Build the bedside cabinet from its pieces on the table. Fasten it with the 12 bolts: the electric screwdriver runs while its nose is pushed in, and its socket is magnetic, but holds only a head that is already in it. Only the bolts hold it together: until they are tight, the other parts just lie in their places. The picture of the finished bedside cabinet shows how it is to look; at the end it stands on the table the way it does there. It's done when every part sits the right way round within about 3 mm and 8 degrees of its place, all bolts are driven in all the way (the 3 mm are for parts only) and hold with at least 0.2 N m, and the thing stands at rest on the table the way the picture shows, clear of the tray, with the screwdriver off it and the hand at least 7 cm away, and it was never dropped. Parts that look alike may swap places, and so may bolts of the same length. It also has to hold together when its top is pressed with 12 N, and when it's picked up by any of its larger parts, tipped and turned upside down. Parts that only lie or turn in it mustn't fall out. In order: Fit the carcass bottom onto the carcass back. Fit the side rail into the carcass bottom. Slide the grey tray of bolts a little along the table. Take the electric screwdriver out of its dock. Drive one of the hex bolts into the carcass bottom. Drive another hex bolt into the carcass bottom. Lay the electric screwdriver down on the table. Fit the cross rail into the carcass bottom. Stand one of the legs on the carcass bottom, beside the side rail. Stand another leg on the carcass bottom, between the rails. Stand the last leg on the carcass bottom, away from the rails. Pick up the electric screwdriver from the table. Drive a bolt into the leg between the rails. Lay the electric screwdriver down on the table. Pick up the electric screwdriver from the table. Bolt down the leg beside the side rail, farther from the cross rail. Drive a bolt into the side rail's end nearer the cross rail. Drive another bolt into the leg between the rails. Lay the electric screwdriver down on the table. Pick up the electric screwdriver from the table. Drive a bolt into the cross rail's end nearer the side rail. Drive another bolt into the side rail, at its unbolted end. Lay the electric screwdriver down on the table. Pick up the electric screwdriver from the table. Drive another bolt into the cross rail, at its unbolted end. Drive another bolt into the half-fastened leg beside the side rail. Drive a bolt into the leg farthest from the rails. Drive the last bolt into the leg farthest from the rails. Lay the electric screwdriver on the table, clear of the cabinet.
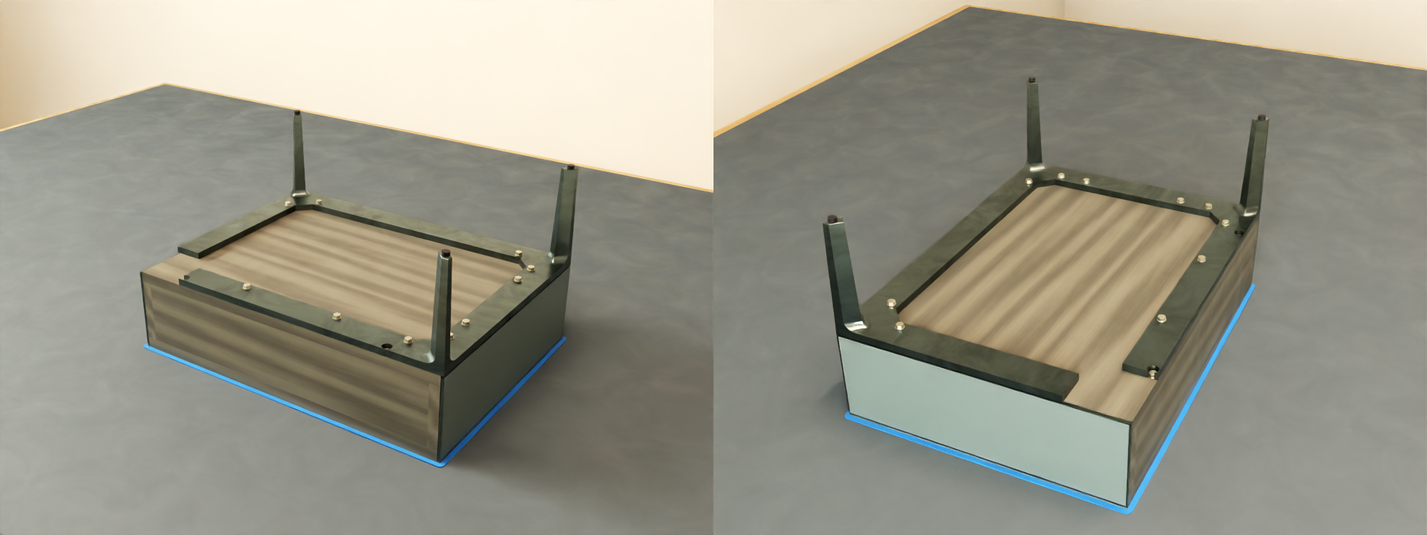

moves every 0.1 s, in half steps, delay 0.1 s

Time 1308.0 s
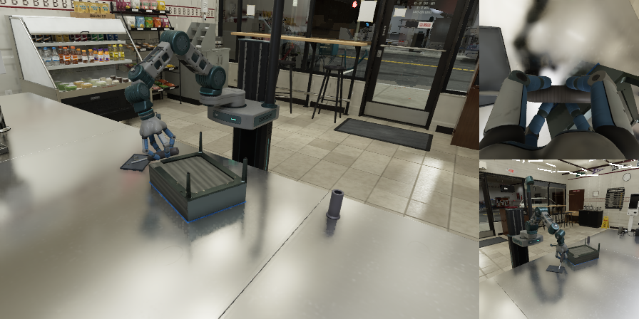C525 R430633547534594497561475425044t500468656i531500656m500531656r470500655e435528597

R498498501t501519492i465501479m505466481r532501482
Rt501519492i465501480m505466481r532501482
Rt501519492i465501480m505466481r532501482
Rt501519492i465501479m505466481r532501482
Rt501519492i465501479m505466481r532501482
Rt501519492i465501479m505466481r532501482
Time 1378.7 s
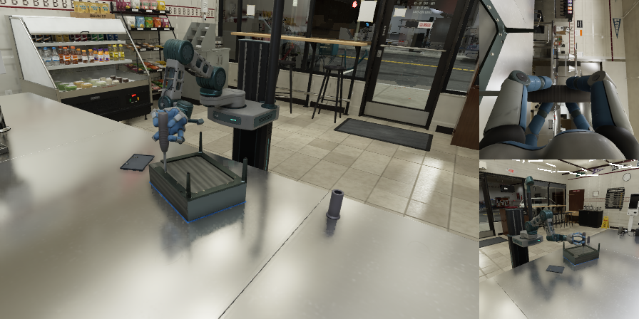C525 R443590500491499400431428507043t500468656i531500656m500531656r470500655e441536588

Rt501517493i465502480m509467482r527502486
Rt501518493i465502480m509467482r527502486
Rt501518493i465502480m509467482r527502486
Rt501518493i465502480m509467482r527502486
Rt501518492i465502480m509467482r527502486e504492512
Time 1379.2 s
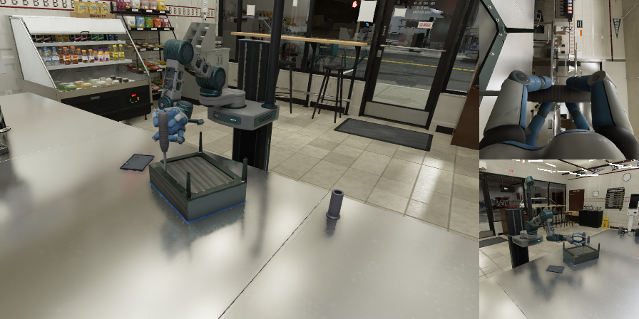C525 R443590500491499400431428507043t500468656i531500656m500531656r470500655e440536588

Rt501518492i465502480m509467482r527502486
R499506503t501518493i465502480m509467482r527503486
Rt501518493i465502480m509467482r527503486
Rt501518493i465502480m509467482r527503486
Rt501517492i465502480m509467482r527503486
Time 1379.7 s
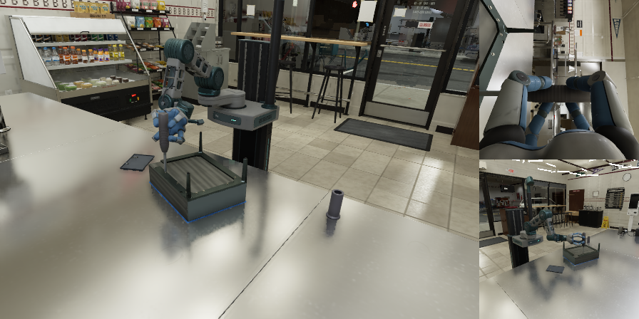C525 R443590500491499400431428507043t500468656i531500656m500531656r470500655e441535589

R500508500t501518492i465502480m509467482r527503486
Rt501518492i465502480m509467482r527503486
Rt501517493i465502480m509467482r527503486
Rt501517493i465502480m509467482r527503486
R500508500t501517493i465502480m509467482r527503486
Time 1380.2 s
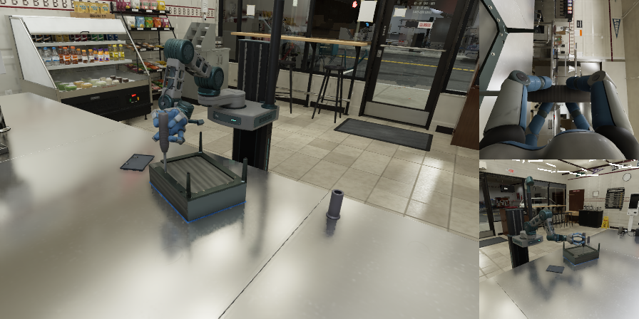C525 R443591500491499400431428507043t500468655i531500656m500531656r470500655e441535589

Rt501517493i465502480m509467482r527503486
Rt501517493i465502480m509467482r527503486
Rt501517493i465502480m509467482r527503486
R501508502t501517493i465502480m509467482r527503486
Rt501517493i465502480m509467482r527503486
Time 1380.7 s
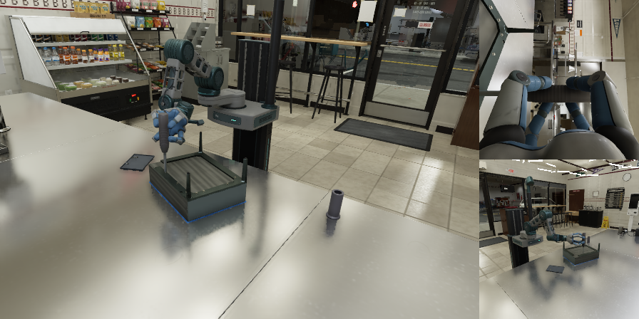C525 R443591500491499400431428507043t500468655i531500656m500531656r470500655e441535589

R500508500t501517493i465502480m509467482r527503486
R500508500t501517493i465502480m509467482r527503486
Rt501517493i465502480m509467482r527503486
Rt501517493i465502480m509467482r527503486
R500508500t501517493i465503480m509467482r527503486
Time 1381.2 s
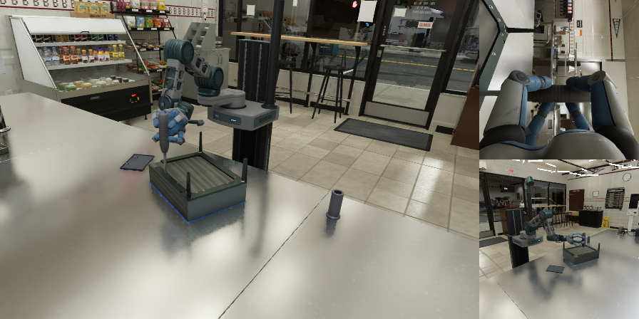C525 R443591500491499400431428507043t500468656i531500656m500531656r470500655e441536589

Rt501517493i465503480m509467482r527503486
Rt501517493i465503480m509467482r527503486
R501508502t501517493i465503480m509467482r527503486
Rt501517493i465503480m509467482r527503486
R500510500t501517493i465503480m509467482r527503486
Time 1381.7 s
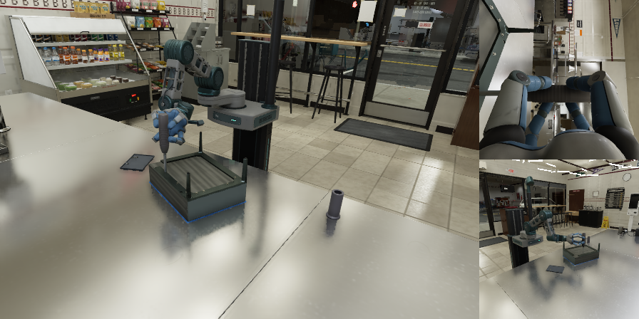C525 R443591500491499400431428507043t500468656i531500656m500531656r470500655e441536589

Rt501517493i465503480m509467482r527503486
Rt501517493i465503480m509467482r527503486
Rt501517493i465503480m509467482r527503486
Rt501517493i465503480m509467482r527503486
Rt501517493i465503480m509467482r527503486
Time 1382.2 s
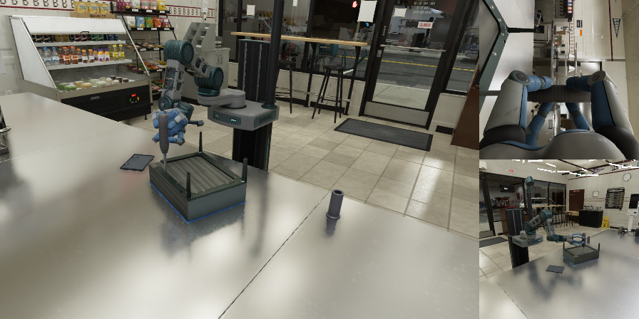C525 R443592500491499400431428507043t500468656i531500656m500531656r470500655e440536588

Rt501517493i465503480m509467482r527503486
Rt501517493i465503480m509467482r527503486
Rt501517493i465503480m509467482r527503486
R501510502t501517493i465503480m509467482r527503486
Rt501517493i465503480m509467482r527503486
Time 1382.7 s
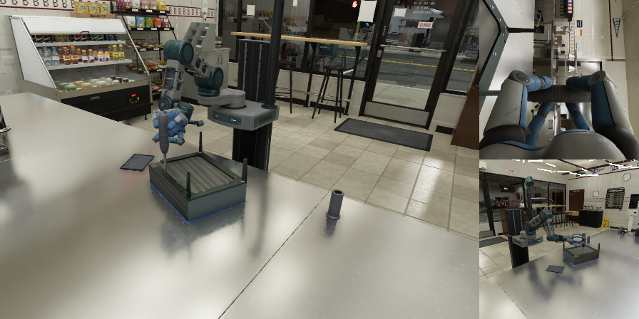C525 R443592500491499400431428507043t500468656i531500656m500531656r470500655e440536588

R500508500t501517493i465503480m509467482r527503486
Rt501517493i465503480m509467482r527503486
Rt501517493i465503480m509467482r526503486
Rt501517493i465503480m509467482r526503486
Rt501517493i465503480m509467482r526503487
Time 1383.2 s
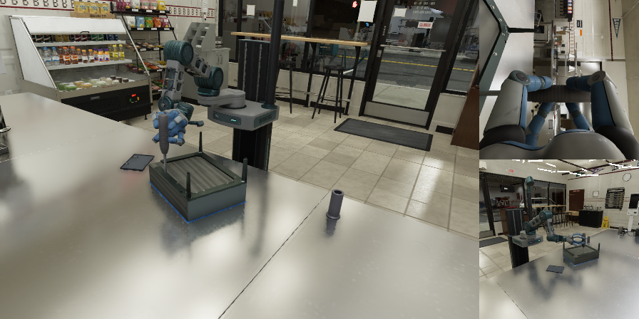C525 R443592500491499400431428507043t500468656i531500656m500531656r470500655e440537588

R500508500t501517493i465503480m509467482r526503487
Rt501517493i465503480m509467482r527503487
Rt501517493i466503480m509466481r527503485
Rt501517493i466503480m509466481r527503486
R500508500t501517493i466503480m509466481r527503486
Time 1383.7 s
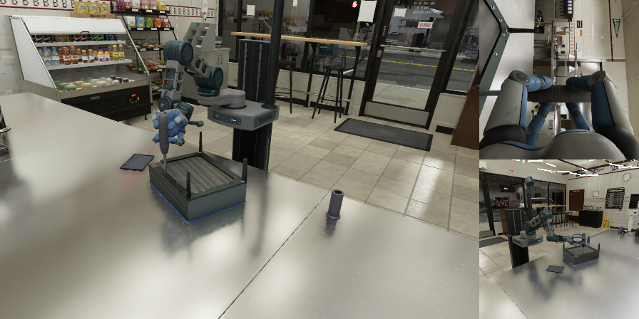C525 R443592500492499400431428507043t500469655i531500655m500531656r470500655e440537588

Rt501517493i466503480m509466481r527503486
Rt501517493i466503480m509466481r527503486
Rt501517493i466503480m509466481r527503486
Rt501517493i466503480m509466481r527503486
Rt501517493i466503481m509466481r527503486
Rt501517493i466503481m509466481r527503486
Rt501517493i466503481m509466481r527503486
Rt501517493i466503481m509466481r527503486
Rt501517493i466503481m509466481r527503486
Rt501517493i466503481m509466481r527503486
Rt501517493i466503481m509466481r527503486
Rt501517493i466503481m509466481r527503486
Rt501517493i466503481m509466481r527503486
Rt501517493i466503481m509466481r527503486
Rt501517493i466503481m509466481r527503486
Rt501517493i466503481m509466481r527503486
Rt501517493i466503481m509466481r527503486
Rt501517493i466503481m509466481r527503486
Rt501517493i466503481m509466481r527503486
Rt501517493i466503481m509466481r527503486
Rt501517494i466503481m509466481r527503486
Rt501516494i466503481m509466481r527503486
Rt501517493i466503481m509466481r527503486
Rt501517493i466503481m509466481r527503486
Rt501517493i466503481m509466481r527503486
Rt501517493i466503481m509466481r527503486
Rt501517493i466503481m509466481r527503486
Rt501517493i466503481m509466481r527503486
Rt501517493i466503481m509466481r527503486
Rt501517493i466503481m509466481r527503486
Rt501517493i466503481m509466481r527503486
Rt501517493i466503481m509466481r527503486
Rt501517493i466503481m509466481r527503486
Rt501517493i466503481m509466481r527503486
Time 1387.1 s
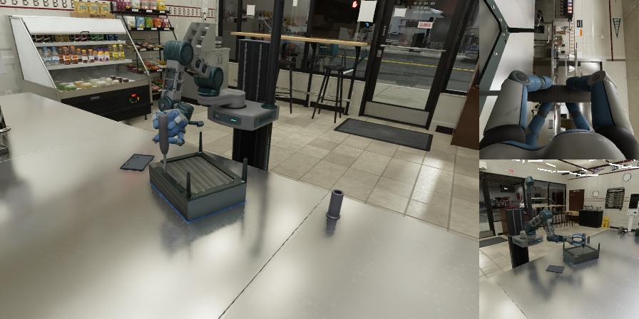C525 R443592500491499400431428507043t500468656i531500655m500531656r470500655e440537588

Rt501517493i466503481m509466481r527503486
Rt501517493i466503481m509466481r527503486
Rt501517493i466503481m509466481r527503486
Rt501517493i466503481m509466481r527504486
Rt501517493i466503481m509466481r527504486
Rt501517493i466503481m509466481r527504486
Rt501517493i466503481m509466481r527504486
Rt501517493i466503481m509466481r527504486
R501506502t501517493i466503481m509466481r527504486
R501500502t501517493i466503481m509466481r527504486
R502496499t501517493i466503481m509466481r527504486
R502492499t501517493i466503481m509466481r527504486
R502488499t501517493i466503481m509466481r527504486
R500478500t501517493i466503481m509466481r527504486
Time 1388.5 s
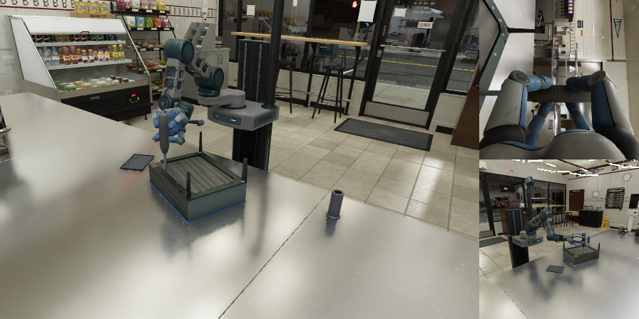C525 R443591500491500400431428506043t500468656i531500655m500531656r470500655e441535589

R499474503503498501500t501517493i466503481m509466481r527504486
R493476508511494504500t501517493i466503481m509466481r527504486
R483476515517490507500t501517493i466503481m509466481r527504486
R475478526527484513500t501517493i466503481m509466481r527504486
R468486534537478515500t501517493i466503481m509466481r527504486
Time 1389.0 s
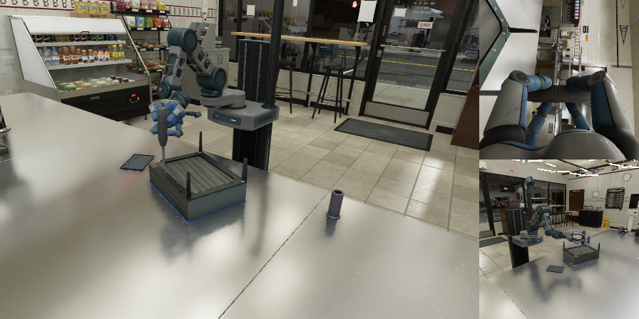C525 R440585503499511401435424492043t500468656i531500655m500531656r470500655e444521599

R460498540545472518500t501517493i466503481m509466481r527504486
R455508540547468519500t501517493i466503481m509466481r527504486
R452524544547466519500t501517493i466503481m509466481r527504486
R452538544546464520500t501517493i466503481m509466481r527504486
R455554540544460516500t501517493i466503481m509466481r527504486
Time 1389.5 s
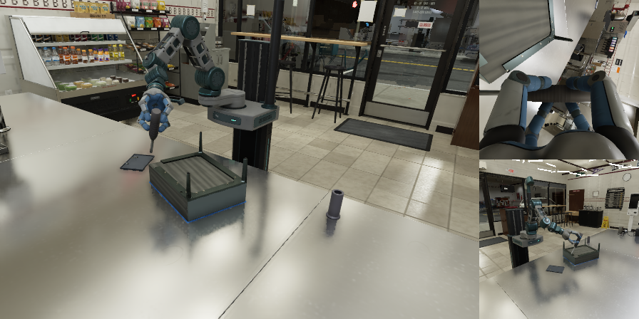C525 R431590513519549415454428449043t500468656i530500655m500531656r470500655e444513613

R458566537541460515500t501517493i466503481m509466481r527504486
R460576531538460513500t501517493i466503481m509466481r527504486
R465580529537462511500t501517493i466503481m509466481r527504486
R469584527531466509500t501517493i466503481m509466481r527504486
R474582524526472507500t501517493i466503481m509466481r527504486
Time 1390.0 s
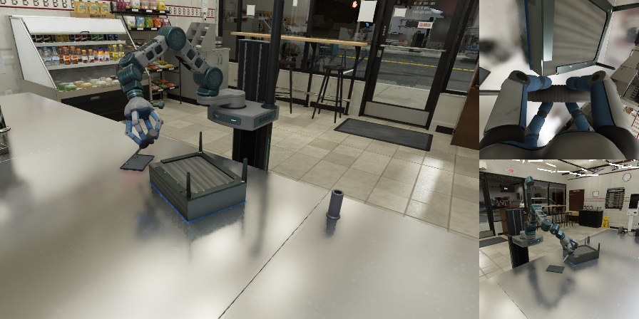C525 R420612524537579451488452413043t500468656i530500655m500531656r470500655e427528606

R484570521518478505500t501517493i466504481m509466481r527504485
R490554516513484503500t501517493i466504481m509466481r527504485
R495534512508492503500t501517493i466504481m509466481r527504486
R498518505t501517493i466504481m509466481r527504486
R501506502t501517493i466504481m509466481r527504486
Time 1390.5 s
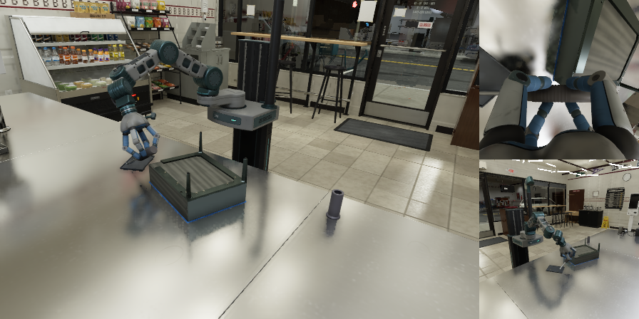C525 R417625528541584465501461408043t500468656i530500655m500531656r470500655e423538601

R500500500500498500500t501517493i466504481m509466481r527504486
R500498500t501517493i466504481m509466481r527504486
Rt501517493i466504481m509466481r527504486
Rt501517493i466504481m509466481r527504486
Rt501517493i466504481m509466481r527504486
Rt501517493i466504481m509466481r527504486
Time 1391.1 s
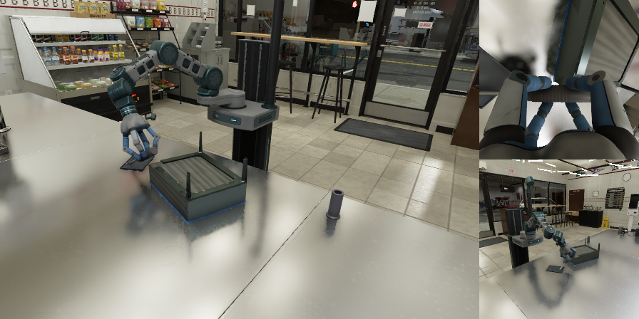C525 R417625528541584465501461408043t500468656i530500655m500531656r470500655e422539601

Rt501517493i466504481m509466481r527504486
Rt501517493i466504481m509466481r527504486
Rt501517493i466504481m509466481r527504486
Rt501517493i466504481m509466481r527504486
Rt501517493i466504481m509466481r527504486
Rt501517493i466504481m509466481r527504486
Rt501517493i466504481m509466480r527504485
R496498504501502502500t501517493i466504481m509466480r527504485
R485500510504504503500t501517493i466504481m509466481r527504486
R477500516504504504500t501517493i466504481m509466481r527504486
R478502518t501517493i466504481m509466481r527504486
R485504514t501517493i466504481m509466481r527504486
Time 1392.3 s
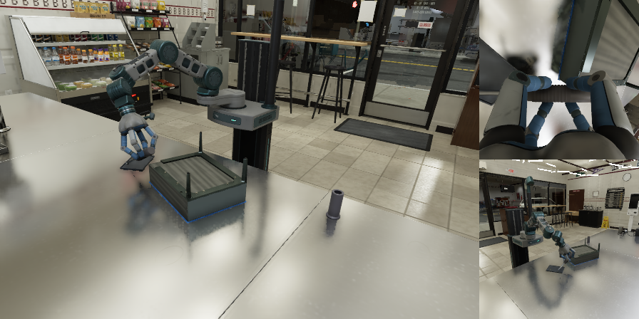C525 R414626531539586466500463407043t500468656i531500655m500530656r470500655e422538602

R493506508t501517493i466504482m509466481r527504486
R497508504t501517493i466504482m509466481r527504486
R500506500t501517493i466504481m509466481r527504486
R503504501501498502500t501517493i466504481m509466481r527504486
R509502504501492502500t501517493i466504481m509466481r527504486
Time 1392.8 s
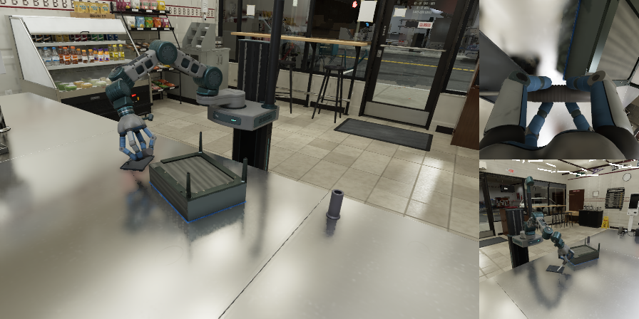C525 R412628532538586467500464407043t500468656i531500656m500530656r470500655e421539603

R515502508500488500500t501517493i466504481m509466481r527504486
R516500510499484498500t501517493i466504481m509466481r527504486
R517500512499482498500t501517493i466504481m509466481r527504486
R518500513499480498500t501517493i466504481m509466481r527504486
R520500517499478498500t501517493i466504481m509466481r527504486
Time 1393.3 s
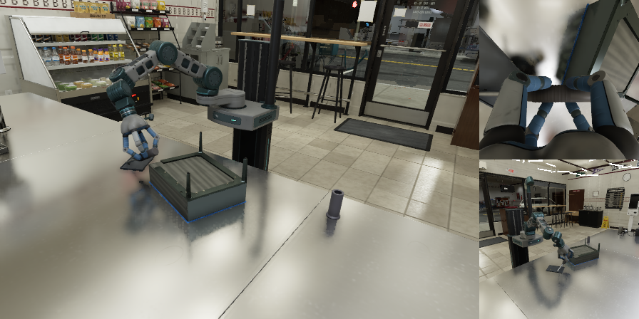C525 R416628535542586472513464408043t500468656i531500656m500530656r470500655e421539602

R519498520499476498500t501517493i466504481m509466481r527504486
R520500522499476498500t501517493i466504481m509466481r527504486
R518500522500476500500t501517493i466504481m509466481r527504486
R516500523501474497500t501517493i466504481m509466481r527504486
R515500526501472497500t501517493i466504481m509466481r527504486
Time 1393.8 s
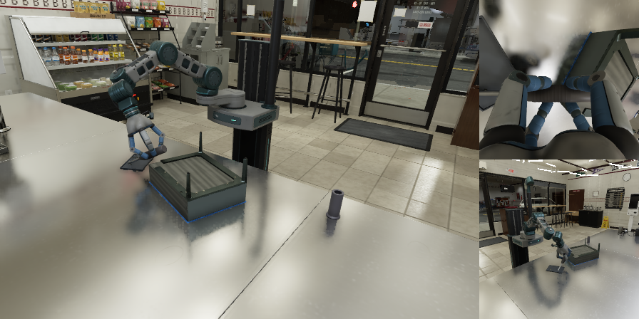C525 R421628540547587482533464413043t500468656i531500656m500530656r470500655e422539602

R513500527499472498500t501517493i466504481m509466481r527504486
R514500529499472498500t501517493i466504481m509466481r527504486
R512500530499472498500t501517493i466504481m509466481r527504486
R512500528502470499500t501517493i466504481m509466481r527504486
R511500530502470499500t501517493i466504481m509466481r527504486
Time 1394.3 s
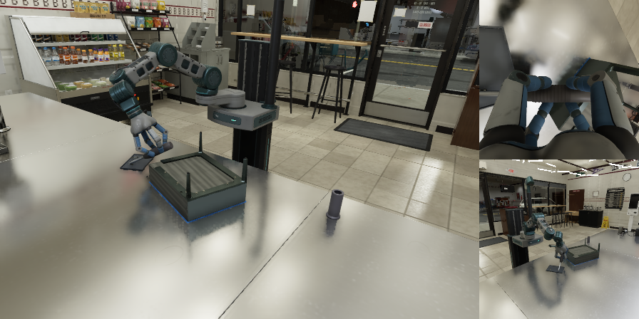C525 R425628548550586495555464424043t500468656i531500656m500530656r470500655e421540601

R510500529501470497500t501517493i466504481m509466481r527504486
R504498531499468498500t501517493i466504481m509466481r527504486
R502500530499468498500t501517493i466504481m509466481r527504486
R503500528501472497500t501517493i466504481m509466481r527504486
Rt501517493i466504481m509466481r527504486
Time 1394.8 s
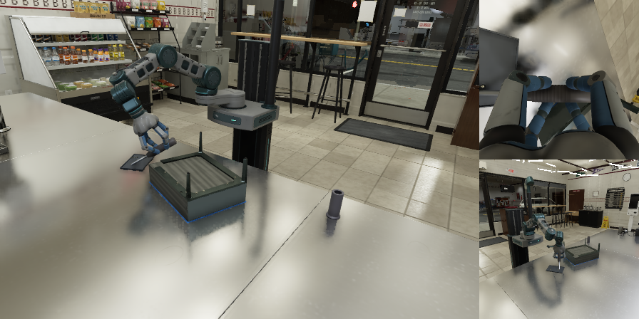C525 R426628557550586511575464445043t500468656i531500656m500530656r470500655e421542600

R502498504500496500500t501517493i466504481m509466481r527504486
R498494501t501517493i466504481m509466481r527504486
R498492501501500502500t501517493i466504481m509466481r527504486
R503494501498500505500t501517493i466504481m509466481r527504486
R511498504498500510500t501517493i466504481m509466481r527504486
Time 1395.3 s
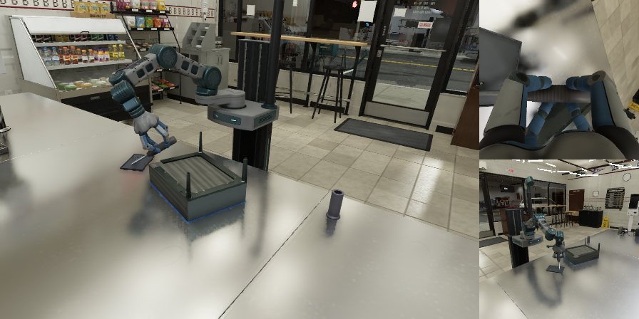C525 R426628557549586512576464446043t500468656i531500656m500530656r470500655e421542600

R522504509496500515500t501517493i466504481m509466481r527504486
R538512510495500518500t501517493i466504481m509466481r527504486e536462536
R545518514494500519500t501517493i466504481m509466481r527504486
R536518514495500516500t501517493i466504481m509466481r527504486
R519508506498500510500t501517493i466504481m509466481r527504486
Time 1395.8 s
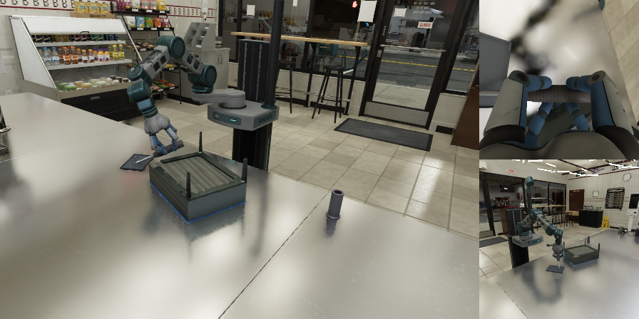C525 R435632560536593509581474448043t500468656i531500656m500530656r470500655e430532609

Rt501517493i466504481m509466481r527504486
R499498498t501517493i466504481m509466481r527504486
Rt501517493i466504481m509466481r527504486
Rt501517493i466504481m509466481r527504486
Rt501517493i466504481m509466481r527504486
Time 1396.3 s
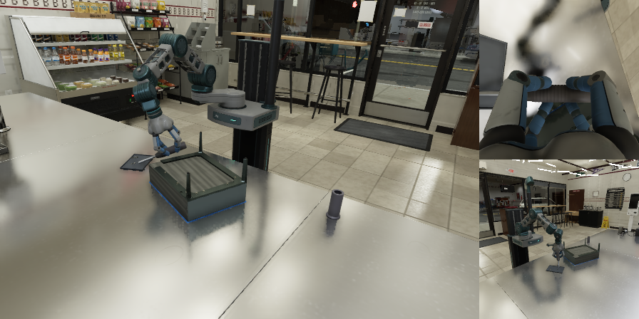C525 R435632560534594509581475447043t500468656i531500656m500530656r470500655e431531609

Rt501517493i466504481m509466481r527504486
Rt501517493i466504481m509466481r527504486
Rt501517493i466504481m509466481r527504486
Rt501517493i466504481m509466481r527504486
Rt501517493i466504481m509466481r527504486
Rt501517493i466504481m509466481r527504486
Rt501517493i466504481m509466481r527504486
Rt501517493i466504481m509466481r527504486
Rt501517493i466504481m509466481r527504486
Rt501517493i466504481m509466481r527504486
Rt501517493i466504481m509466481r527504486
Rt501517493i466504481m509466481r527504486
Rt501517493i466504481m509466481r527504486
Rt501517493i466504481m509466481r527504486
Rt501517493i466504481m509466481r527504486
Rt501517493i466504481m509466481r527504486
Rt501517493i466504481m509466481r527504486
Rt501517493i466504481m509466481r527504486
Rt501517493i466504481m509466481r527504486
Rt501517493i466504481m509466481r527504486
Rt501517493i466504481m509466481r527504486
Rt501517493i466504481m509466481r527504486
Rt501517493i466504481m509466481r527504486
Rt501517493i466504481m509466481r527504486
Rt501517493i466504481m509466481r527504486
Rt501517493i466504481m509466481r527504486
Rt501517493i466504481m509466481r527504486
Rt501517493i466504481m509466481r527504486
Rt501517493i466504481m509466481r527504486
R498496505498498501500t501517493i466504481m509466481r527504486
R494496510498496501500t501517493i466504481m509466481r527504486
R490498521500492500500t501517493i466504481m509466481r527504486
R486500531502490499500t501517493i466504481m509466481r527504486
R484500535500488500500t501517493i466504481m509466481r527504486
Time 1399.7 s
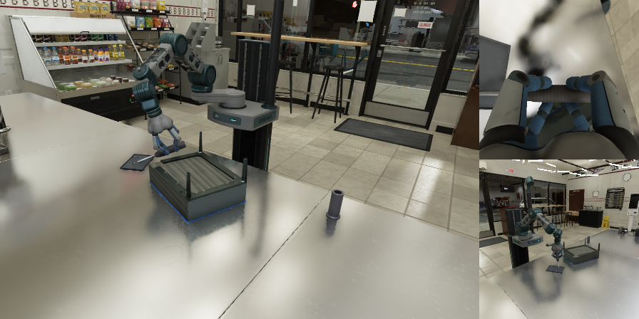C525 R434632562534594509583475450043t500468656i531500656m500530656r470500655e431531611

R484498535500488500500t501517493i466504481m509466481r527504486
R488496526501490502500t501517493i466504481m509466481r527504486
R493496517501494502500t501517493i466504481m509466481r527504486
R496498509t501517493i466504481m509466481r527504486
R497498504t501517493i466504481m509466481r527504486
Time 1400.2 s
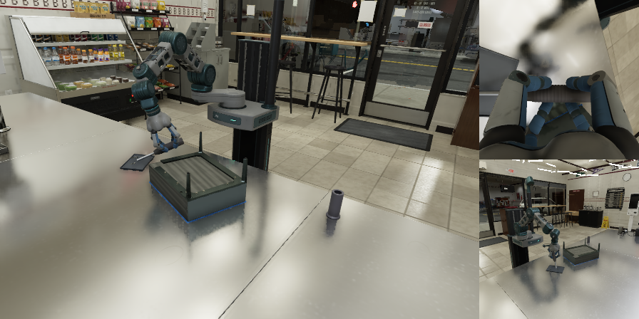C525 R431632570533594513587475458043t500468656i531500656m500530656r470500655e430529615

Rt501517493i466504481m509466481r527504486
Rt501517493i466504481m509466481r527504486
Rt501517493i466504481m509466481r527504486
Rt501517493i466504481m509466481r527504486
Rt501517493i466504481m509466481r527504486
Rt501517493i466504481m509466481r527504486
Rt501517493i466504481m509466481r527504486
Rt501517493i466504481m509466481r527504486
Rt501517493i466504481m509466481r527504486
Rt501517493i466504481m509466481r527504486
Rt501517493i466504481m509466481r527504486
Rt501517493i466504481m509466481r527504486
Rt501517493i466504481m509466481r527504486
Rt501517493i466504481m509466481r527504486
R487494495500498496500t501517493i466504481m509467481r527504486
R471488490502498490500t501517493i466504481m509467481r527504486
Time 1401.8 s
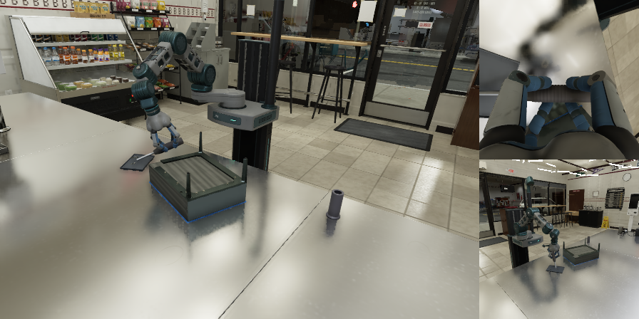C525 R430632570533593513587475458043t500468656i531500656m500530656r470500655e430529615

R471496490503498492500t501517493i466504481m509466481r527504486
R485510496503500496500t501517493i466504481m509466481r527504486
R502510490502508499500t501517493i466504481m509467481r527504486
R512504479500518500500t501517493i466504481m509467481r527504486
R514500471500524500500t501517493i466504481m509466481r527504486
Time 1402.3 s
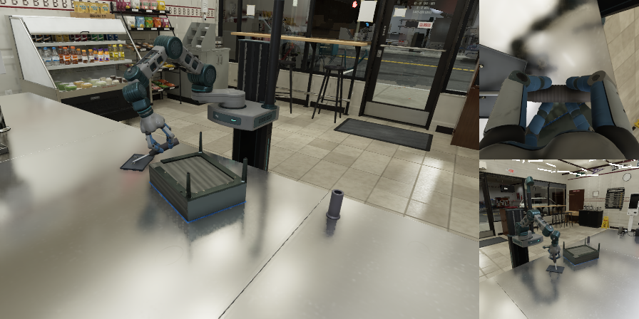C525 R427633567538592514585472455043t500468656i531500656m500530656r470500655e425534612

R513498467500524500500t501517493i466504481m509466481r526504486
R510498466500524500500t501517493i466504481m509466481r527504486
R510500466500524500500t501517493i466504481m509466481r527504486
R508500467499524498500t501517493i466504481m509466481r527504486
R504500467499524498500t501517493i466504481m509466481r526504486
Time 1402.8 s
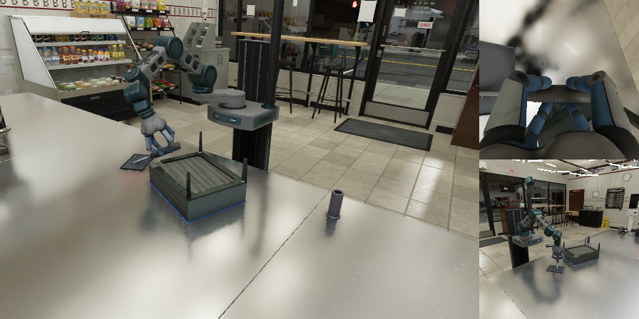C525 R430633558539592505573472437043t500468656i531500656m500530656r470500655e426534608

R500500469500524500500t501517493i466504481m509466481r526504486
R502500468500524500500t501517493i466504481m509466481r526504486
R503498474499518498500t501517493i466504481m509466481r526504487
R502498486499508498500t501517493i466504481m509466481r526504487
R499498494t501517493i466504481m509466481r526504487
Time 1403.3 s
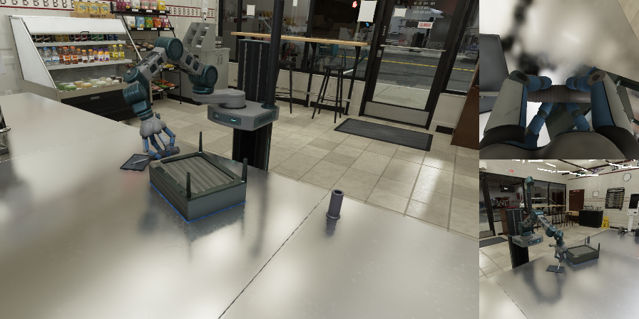C525 R430633550540592497559472424043t500468656i531500656m500530656r470500655e427535605

Rt501517493i466504481m509466481r526504487
R500496500t501517493i466504481m509466481r526504487
R502492504t501517493i466504481m509466481r526504487
R504490503498500501500t501517493i466504481m509466481r526504487
R509488500499500503500t501517493i466504481m509467481r526504487
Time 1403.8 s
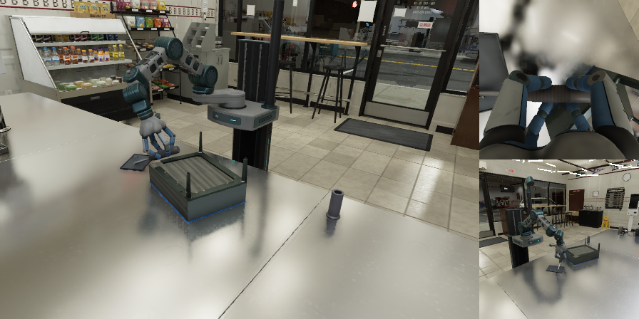C525 R430632550540592497559472424043t500468656i531500656m500530656r470500655e427535605

R521494489501500506500t501517493i466504481m509467481r526504487
R534502474502500508500t501517493i466504481m509467481r526504487
R529506477501500506500t501517493i466504481m509467481r526504487
R513502489t501517493i466504481m509467481r526504487
Rt501517493i466504481m509466481r526504487
